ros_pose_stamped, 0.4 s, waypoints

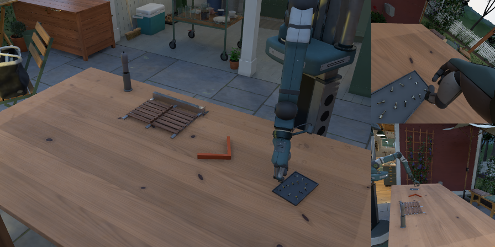R 498 428 57, -7 16 -98, 87 49 2, 4, tips 18 33 107, 18 61 108, 6 43 74. Base. Camera 1239 1015 880, -43 -71 -55, -85 52 -1
pose: {position: {x: 0.4984, y: 0.4285, z: 0.0567}, orientation: {x: -0.502, y: -0.861, z: -0.052, w: 0.070}}
gripper: {position: 0.0044}
thumb: {thumb_x: 0.0177, thumb_y: 0.0328, thumb_z: 0.1068}
index: {index_x: 0.0180, index_y: 0.0613, index_z: 0.1080}
middle: {middle_x: 0.0062, middle_y: 0.0431, middle_z: 0.0741}
base: {forward: 0.0000, left: 0.0000, turn_left: 0.000}

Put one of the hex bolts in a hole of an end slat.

pose: {position: {x: 0.4658, y: 0.4603, z: 0.0386}, orientation: {x: -0.470, y: -0.878, z: -0.049, w: 0.071}}
thumb: {thumb_x: 0.0177, thumb_y: 0.0329, thumb_z: 0.1068}
index: {index_x: 0.0179, index_y: 0.0611, index_z: 0.1080}
middle: {middle_x: 0.0062, middle_y: 0.0433, middle_z: 0.0744}
base: {forward: 0.0002, left: 0.0000, turn_left: -0.001}
